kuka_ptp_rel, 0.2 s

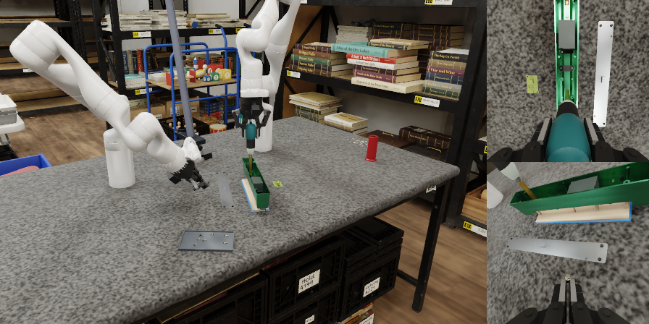R joints -44 57 -54 115 0 38 71, 396 -187 90, -18 67 -72, 90 -19 -40, 2. L joints 14 25 -43 103 20 60 -36, 344 47 204, 0 0 -100, -47 -88 0, 37. Camera 1412 -773 628, -75 55 -37, 59 81 1

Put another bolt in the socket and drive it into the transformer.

R: PTP_REL {A1 -3.66, A2 7.09, A3 -4.79, A4 1.61, A5 3.94, A6 2.15, A7 10.58}
R: GRIP(0.7)
L: PTP_REL {A1 0.01, A2 0.05, A3 0.03, A4 0.07, A5 0.04, A6 -0.10, A7 -0.02}
L: GRIP(27.0)
